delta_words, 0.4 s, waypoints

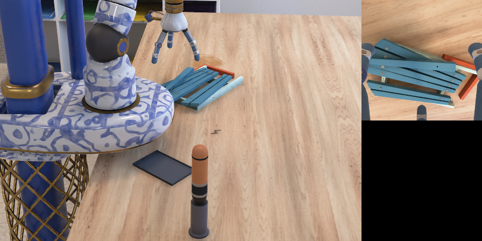R -23 778 1880, -1 100 0, 76 1 64, 142, tips 0 -82 147, 72 41 147, -71 41 147. Base. Camera 903, 0 48 88, 100 0 0

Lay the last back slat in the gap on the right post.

R left 2 down 2 away 6 tipnear 1 cw 34t500501500i500500500m500500500 B500500500
